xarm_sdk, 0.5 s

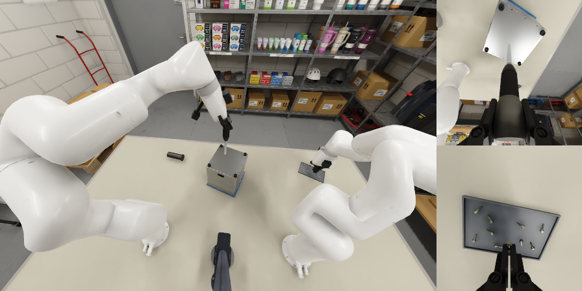R 490 -535 817, -5 2 -100, -24 -97 -1, 2. L 381 27 1212, 6 -42 -91, 99 14 0, 34. Camera -81 9 1568, 68 8 -73, 11 -99 0
right.set_servo_cartesian([490.5, -534.8, 817.0, -179.5, 2.9, -14.0])
right.set_gripper_position(23)
left.set_servo_cartesian([380.6, 27.2, 1212.3, 179.7, 25.1, 97.9])
left.set_gripper_position(321)

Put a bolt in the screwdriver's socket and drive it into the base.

right.set_servo_cartesian([490.8, -517.1, 872.2, -173.6, 6.2, -3.2])
right.set_gripper_position(18)
left.set_servo_cartesian([394.0, 3.1, 1236.9, 179.7, 25.1, 97.8])
left.set_gripper_position(189)
